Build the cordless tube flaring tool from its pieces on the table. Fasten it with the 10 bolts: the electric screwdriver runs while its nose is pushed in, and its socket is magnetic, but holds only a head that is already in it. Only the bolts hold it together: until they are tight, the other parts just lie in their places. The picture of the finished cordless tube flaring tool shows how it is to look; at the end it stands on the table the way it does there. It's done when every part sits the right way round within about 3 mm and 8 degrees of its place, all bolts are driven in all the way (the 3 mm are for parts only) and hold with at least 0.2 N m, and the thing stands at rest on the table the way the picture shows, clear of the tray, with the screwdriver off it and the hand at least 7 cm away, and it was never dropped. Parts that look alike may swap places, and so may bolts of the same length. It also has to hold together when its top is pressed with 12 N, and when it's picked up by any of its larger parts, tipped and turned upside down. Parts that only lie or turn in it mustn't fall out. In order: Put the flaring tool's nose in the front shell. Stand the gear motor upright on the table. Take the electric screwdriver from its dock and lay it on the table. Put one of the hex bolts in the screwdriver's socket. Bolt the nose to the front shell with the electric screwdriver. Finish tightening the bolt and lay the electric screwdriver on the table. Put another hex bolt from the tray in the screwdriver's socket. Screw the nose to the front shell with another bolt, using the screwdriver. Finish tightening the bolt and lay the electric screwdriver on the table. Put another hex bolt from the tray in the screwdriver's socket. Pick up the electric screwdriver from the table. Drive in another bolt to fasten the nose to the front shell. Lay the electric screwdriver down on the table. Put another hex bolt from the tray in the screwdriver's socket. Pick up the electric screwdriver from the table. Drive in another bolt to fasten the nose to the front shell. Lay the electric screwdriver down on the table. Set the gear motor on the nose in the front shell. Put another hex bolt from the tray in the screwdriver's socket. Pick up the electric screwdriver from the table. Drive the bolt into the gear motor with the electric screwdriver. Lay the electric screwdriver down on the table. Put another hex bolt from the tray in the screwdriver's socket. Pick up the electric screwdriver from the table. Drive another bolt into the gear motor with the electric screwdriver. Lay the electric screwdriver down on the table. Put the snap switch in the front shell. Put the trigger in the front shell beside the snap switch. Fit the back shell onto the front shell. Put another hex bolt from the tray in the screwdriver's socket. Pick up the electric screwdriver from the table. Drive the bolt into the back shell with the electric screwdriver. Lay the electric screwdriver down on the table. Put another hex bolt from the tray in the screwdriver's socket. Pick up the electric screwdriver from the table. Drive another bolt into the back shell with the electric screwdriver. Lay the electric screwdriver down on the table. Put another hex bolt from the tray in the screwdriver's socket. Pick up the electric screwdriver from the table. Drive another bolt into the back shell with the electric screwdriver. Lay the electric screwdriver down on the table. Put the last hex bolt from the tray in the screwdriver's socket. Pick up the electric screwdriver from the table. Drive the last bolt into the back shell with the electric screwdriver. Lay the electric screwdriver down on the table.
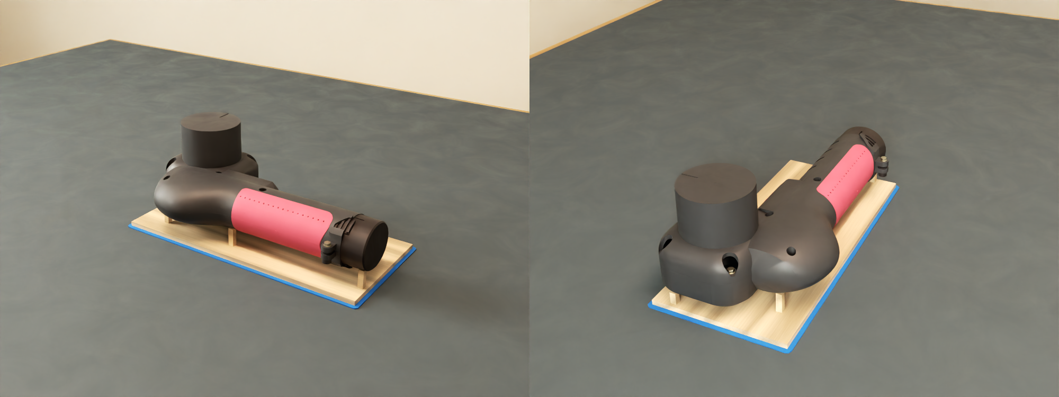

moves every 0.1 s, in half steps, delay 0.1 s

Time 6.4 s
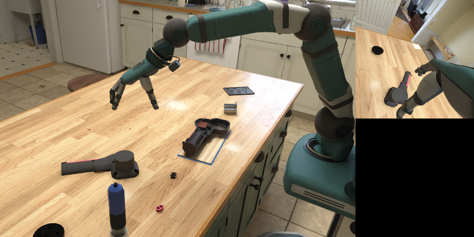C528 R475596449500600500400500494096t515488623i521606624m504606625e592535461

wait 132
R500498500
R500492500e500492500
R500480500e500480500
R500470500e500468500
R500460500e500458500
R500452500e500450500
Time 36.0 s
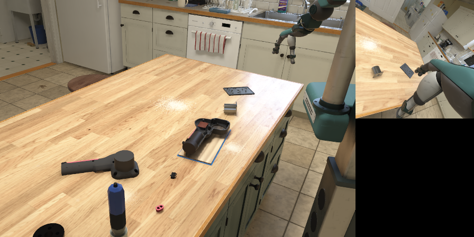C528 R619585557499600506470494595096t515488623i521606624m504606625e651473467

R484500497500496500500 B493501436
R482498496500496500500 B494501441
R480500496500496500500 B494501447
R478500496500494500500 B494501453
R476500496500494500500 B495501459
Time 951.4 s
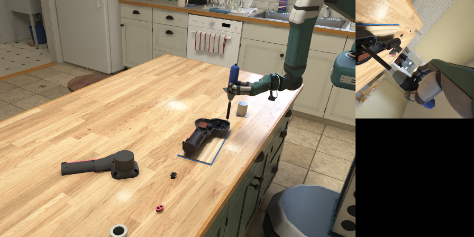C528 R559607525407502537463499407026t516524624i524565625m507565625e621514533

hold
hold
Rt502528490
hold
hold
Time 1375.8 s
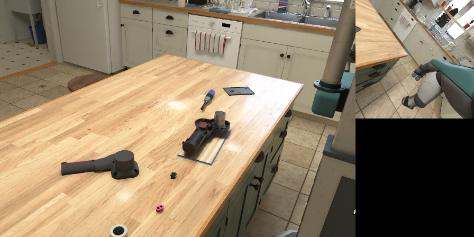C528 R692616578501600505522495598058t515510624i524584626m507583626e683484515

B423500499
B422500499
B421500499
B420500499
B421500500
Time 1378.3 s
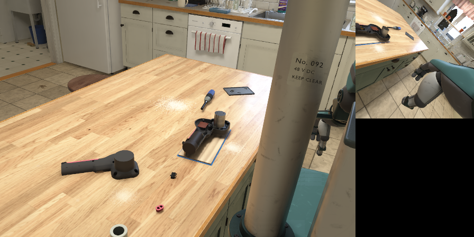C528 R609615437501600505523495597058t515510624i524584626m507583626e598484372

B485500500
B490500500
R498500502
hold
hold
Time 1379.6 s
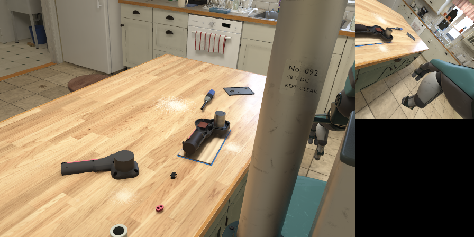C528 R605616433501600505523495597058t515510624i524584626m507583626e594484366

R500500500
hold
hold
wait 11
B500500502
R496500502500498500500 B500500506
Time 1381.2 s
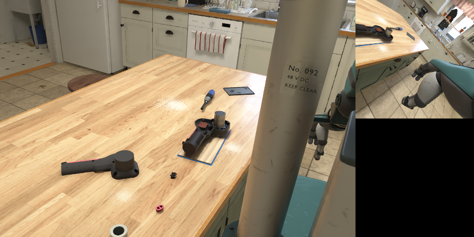C528 R605616433501600505523495597058t515510624i524584626m507583626e594484366

R488500503 B501500513
R480500504500496500500 B502500520
R476500504500494500500 B502500527
R472500503500492500500 B502500534
R470498503500494500500 B502500541
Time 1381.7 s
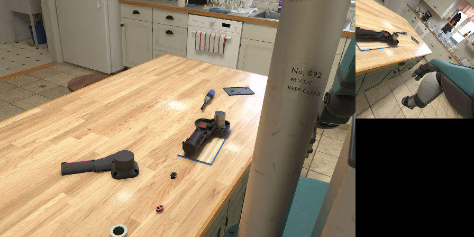C528 R596616436500600505515495599058t515510624i524584626m507583626e590484368

R470500503500494500500 B503500547
R472500501500494500500 B504500553
R474500500500494500500 B504500558
R474500498500494500500 B504500564
R476500496500494500500 B505500568
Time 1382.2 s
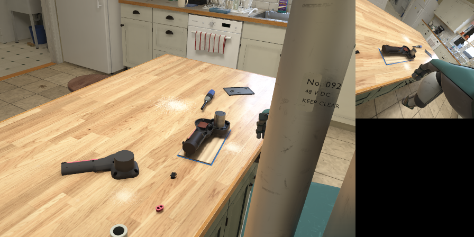C528 R564616438499600505488495599058t515510624i524584626m507583626e574484371

R478500496 B505500573
R480500496500496502500 B505500576
R480500494500496500500 B505500580
R485500493500496500500 B506500583
R486500495500496500500 B506500586
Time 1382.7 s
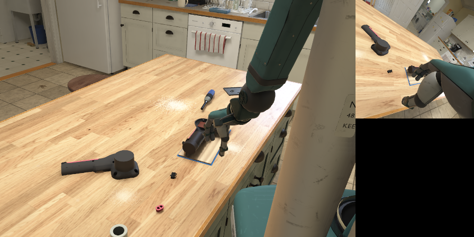C528 R526616430497600504458495591058t515510624i524584626m507583626e557484370

R488500495 B506500588
R491498493500498500500 B506500589
R493498493500498500500 B506500589
B507500590
R496500498 B507500590
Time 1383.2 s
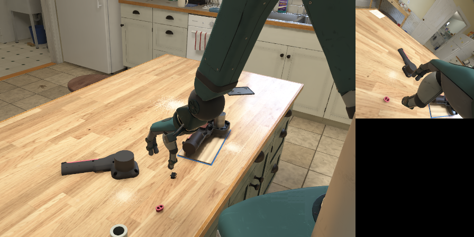C528 R490615409496600503431495572058t515510624i524584626m507583626e539484363

B506500590
R500500500 B506500588
R504500502 B506500585
R505500507500502500500 B506500582
R505500509 B505500579
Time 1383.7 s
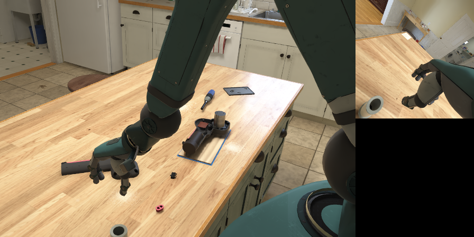C528 R465616381495600502412495547058t515510624i524584626m507583626e526484352

R505500510500504500500 B505500576
R507500513 B505500572
R507500515500504500500 B505500567
R506500519500504500500 B505500561
R506500521500504500500 B504500556
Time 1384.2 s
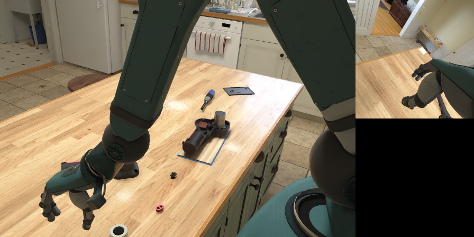C528 R452616356495600500404495526058t515510624i524584626m507583626e518484342

R506500523500506500500 B504500550
R506500523500506500500 B503500544
R506498525500506500500 B503500537
R505500529500506500500 B502500530
R505500529500506500500 B502500523
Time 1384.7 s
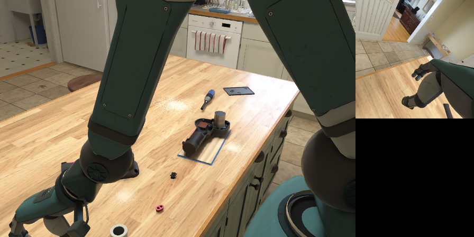C528 R448615342495600500401495515058t515510624i524584626m507583626e515484336

R503500528500506500500 B501500516
R503498530500506500500 B501500510
R505500531500506500500
R505500529500506502500
R504500522500504500500
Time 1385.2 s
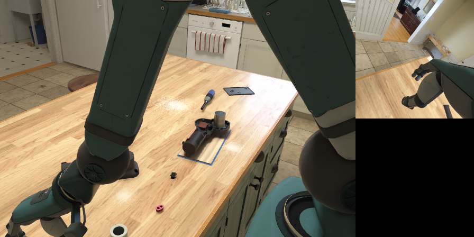C528 R447616343495600500401495516058t515510624i524584626m507583626e515484337

R503500514500502500500
R501500508500502500500
hold
hold
hold
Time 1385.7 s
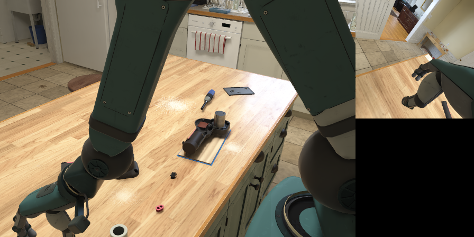C528 R448616347495600500402495519058t515510624i524584626m507583626e515484338

hold
R498500498
R500500500
hold
hold
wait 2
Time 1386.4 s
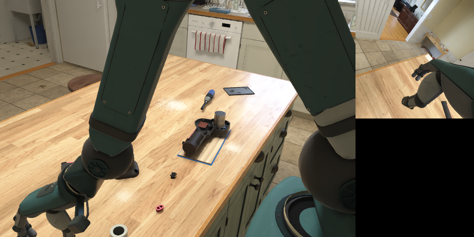C528 R448616347495600501402495519058t515510624i524584626m507583626e515484338

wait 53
Rt500499501i500502501m500501500
Rt500493501i499509501m499506500
Rt500485501i498513501m499514501
Rt500481499i498518498m498519500
Rt500485498i498512498m498517500
Ri499508498m499510499
hold
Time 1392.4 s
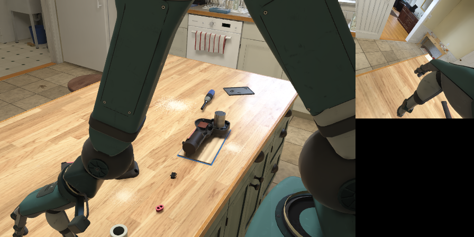C528 R448616347495600501402495519096t515489623i521605625m504605626e515484338

hold
hold
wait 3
R504484504500502500500
R509464513t500504501i500497501m500498500
R519456534503504494500t500516502i500488501m500488500
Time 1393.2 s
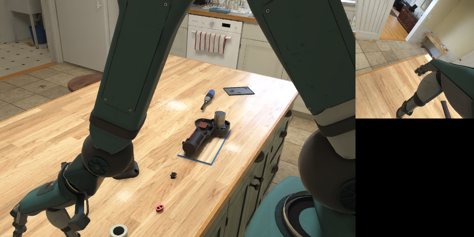C528 R449612348495600501402495520096t515489623i521604625m504606625e518482338

R531464559505504488500t500516501
R533486577508504483500t500511500i500490499m500489500
R532512587510502479500t500502499i500498499
R534528589508502477500t500501500i500497500m500495500
R538532590506502476500
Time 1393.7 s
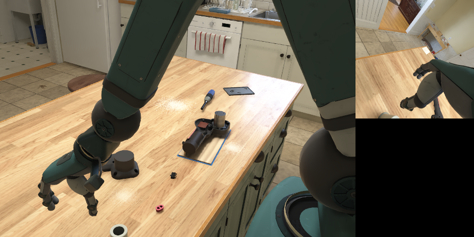C528 R457611366510599507403508522073t515504624i521591625m505592626e523480344

R546530590506500476500
R552530593504500478500
R554530593502500478500
R556530591500500478500
R556530589500500480500
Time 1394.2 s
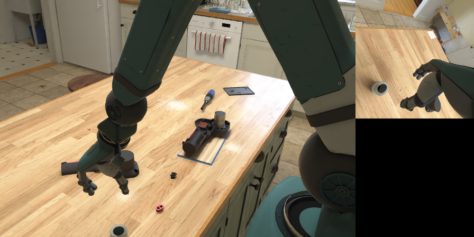C528 R470619388530595509407527523070t515505625i521589626m505590626e521485355

R554530589498500482500
R552532591496500482500
R550532593494500481500
R550532595493500483500
R552530595493500485500
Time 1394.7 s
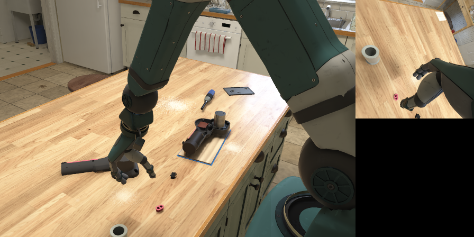C528 R482626408544590505412542522070t515505625i521589626m505590626e520491368

R550528595491498485500
R546528592491498487500
R544528588489496489500
R547528584489496489500
R547528583489496491500
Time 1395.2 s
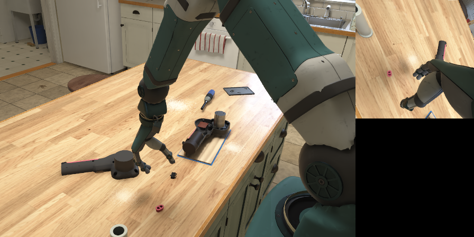C528 R496634433556583498418555515070t515505625i521589626m505590626e522505387

R545530580489496491500
R540534570491498493500
R533538553494500497500
R523536534498502500500
R514530519500502500500
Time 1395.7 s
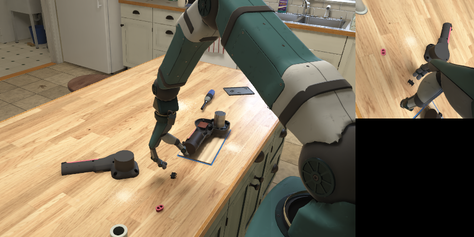C528 R506642448560580492421560510070t515505625i521589626m505590626e525517398

R505520509
R502508504
hold
hold
hold
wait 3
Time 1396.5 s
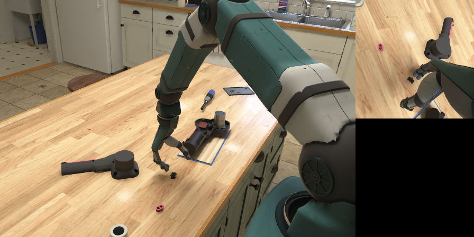C528 R507645450560580492421560511070t515505625i521589626m505590626e526522400

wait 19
R500502500
R502512502
R504526504
R504532504
R502528502
R502520500
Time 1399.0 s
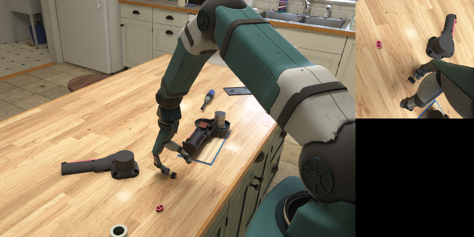C528 R507650451560580492421560511070t515505625i521589626m505590626e525525402

R502512498
R508506499500502500500
R516506497500504500500i500501500
R520506498500520500500
R516506495500540500500
